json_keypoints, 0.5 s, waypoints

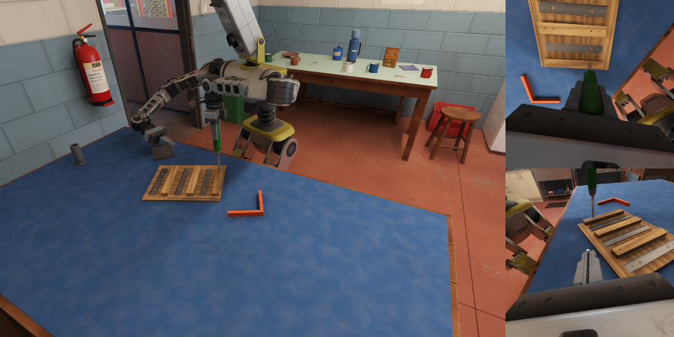R 409 -164 86, -30 88 -36, 92 37 15, 2. L 339 98 203, 1 0 -100, -83 -56 -1, 28. Base. Camera 977 959 734, -59 -60 -55, -71 70 -1
{"right": {"points": [445.6, -269.8, 128.1, 399.2, -167.8, 83.9, 419.2, -159.6, 87.1]}, "left": {"points": [337.9, 97.4, 323.0, 318.8, 84.3, 202.9, 358.3, 111.0, 203.2]}, "base": [0.0, 0.0, 0.000]}

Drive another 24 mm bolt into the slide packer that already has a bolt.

{"right": {"points": [428.9, -248.0, 101.6, 398.5, -131.6, 95.7, 418.2, -128.2, 95.8]}, "left": {"points": [337.1, 97.2, 318.0, 329.3, 92.1, 198.0, 345.9, 103.3, 198.1]}}
